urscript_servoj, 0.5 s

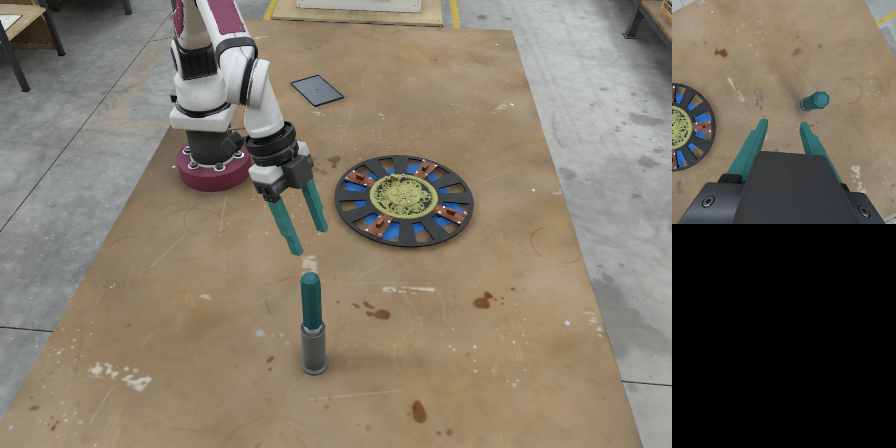R joints 62 31 79 -4 65 -53, 289 -431 994, 30 -13 -95, -54 -84 -5, 47. Camera 385 -996 1563, -7 72 -69, 100 10 0
servoj([1.0748, 0.5440, 1.3741, -0.0658, 1.1395, -0.9215])
rq_move(105)

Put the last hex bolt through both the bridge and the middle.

servoj([0.8886, 0.3403, 1.7595, -0.0330, 1.0138, -0.5935])
rq_move(118)
